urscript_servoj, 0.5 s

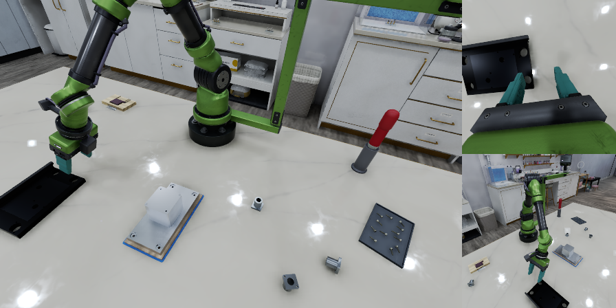R joints 19 26 -6 117 -46 35 -97, 346 -241 55, 4 -40 -91, -100 -9 0, 60. Camera 607 294 500, -70 -25 -67, -38 92 6
servoj([0.3316, 0.4516, -0.1082, 2.0379, -0.8101, 0.6145, -1.6901])
rq_move(93)

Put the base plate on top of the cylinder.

servoj([0.3083, 0.4952, -0.1296, 2.0434, -0.8338, 0.5736, -1.6286])
